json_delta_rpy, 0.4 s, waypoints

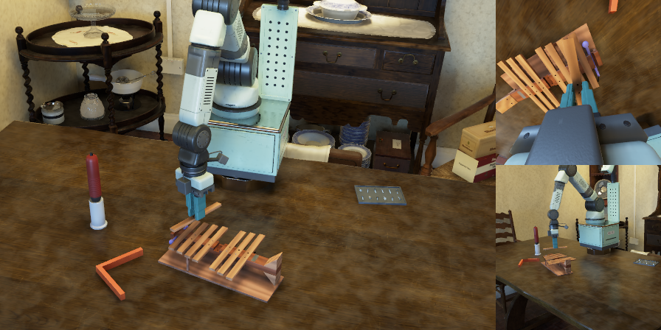R 400 -36 123, 4 6 -100, -51 -86 -7, 16. Camera 1684 339 1072, -84 -16 -51, -21 98 4

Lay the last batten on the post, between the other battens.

{"arm": {"position": {"x": 34.6, "y": 65.7, "z": -23.5}, "rotation": {"roll": 0.3, "pitch": -0.1, "yaw": 16.0}, "grip": 0.00}}
